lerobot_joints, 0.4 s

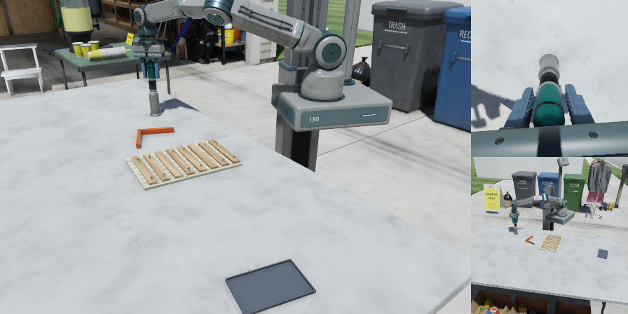R joints 94 66 -57 59 52 78 59, -250 -592 166, 0 0 -100, -36 -93 0, 40. Torso joints 511. Base. Camera 1304 -560 556, -88 17 -44, 20 98 0
{"j1.pos": 94.1, "j2.pos": 65.5, "j3.pos": -57.0, "j4.pos": 58.9, "j5.pos": 51.5, "j6.pos": 77.7, "j7.pos": 59.3, "grip.pos": 36, "t1.pos": 511.3, "forward.pos": 0.0, "left.pos": 0.0, "turn_left.pos": 0.0}

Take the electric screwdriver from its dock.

{"j1.pos": 94.1, "j2.pos": 65.7, "j3.pos": -56.9, "j4.pos": 58.9, "j5.pos": 51.6, "j6.pos": 77.6, "j7.pos": 59.4, "grip.pos": 0, "t1.pos": 511.3, "forward.pos": 0.0, "left.pos": 0.0, "turn_left.pos": 0.0}
